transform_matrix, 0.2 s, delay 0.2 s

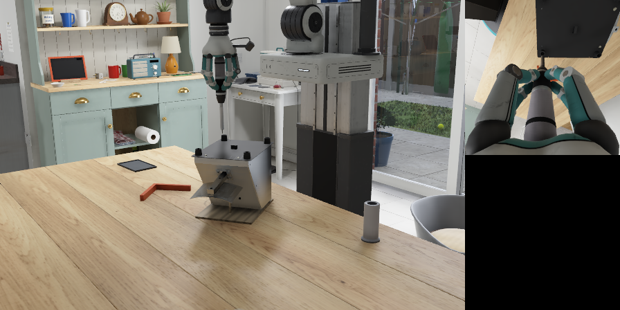R 424 43 364, 0 -1 -100, 95 -31 0, 25, tips 0 -21 146, 19 -7 147, 12 16 146, -12 16 146, -20 -7 147. Base. Camera 1339 1481 571, -54 -81 -24, -83 56 -2
matrix: 0.307 0.952 -0.003 0.424 0.952 -0.307 -0.006 0.043 -0.007 -0.001 -1.000 0.364; gripper: 0.025; thumb: 0.000 -0.021 0.146; index: 0.019 -0.007 0.147; middle: 0.012 0.016 0.146; ring: -0.012 0.016 0.146; little: -0.020 -0.007 0.147
base: 0.000 0.000 0.000

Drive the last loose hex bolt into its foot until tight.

matrix: 0.307 0.952 -0.004 0.431 0.952 -0.307 -0.004 0.035 -0.006 -0.003 -1.000 0.363; gripper: 0.010; thumb: -0.003 -0.002 0.135; index: -0.007 0.002 0.130; middle: -0.001 -0.002 0.132; ring: 0.004 -0.008 0.127; little: 0.010 0.001 0.127
